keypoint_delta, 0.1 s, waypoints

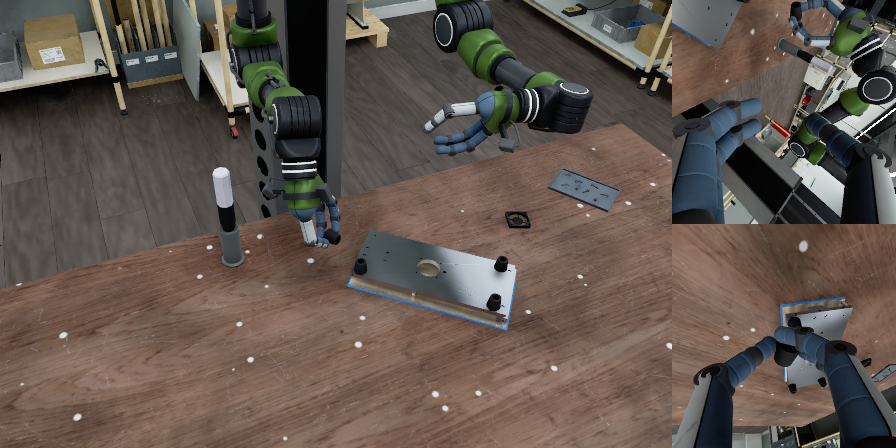R -5 772 805, 32 95 8, 27 -17 95, 8, tips 0 -15 145, 12 0 143, -12 21 147. L 198 626 921, -85 52 6, -51 -80 -31, 44, tips 0 31 146, 12 -30 146, -12 -30 147. Base. Camera 1683, 1 68 73, 100 -2 0

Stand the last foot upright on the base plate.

R533462516528488522517490508t500506498i500500499m500487496 L473500492491463502480479505i500500500m500500500 B500500500
